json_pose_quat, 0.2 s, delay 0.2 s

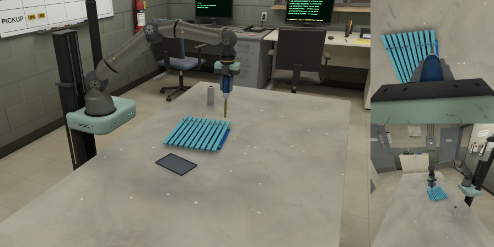R 667 168 220, -1 1 -100, 99 11 0, 33. Base. Camera 1155 -1228 725, -41 81 -42, 90 44 -2
{"arm": {"position": [0.667, 0.168, 0.220], "rotation": [0.005, -0.666, -0.746, -0.001], "gripper": 0.033}, "base": [0.000, 0.000, 0.000]}

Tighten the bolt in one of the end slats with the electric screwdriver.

{"arm": {"position": [0.673, 0.157, 0.215], "rotation": [0.001, -0.663, -0.748, -0.004], "gripper": 0.023}}
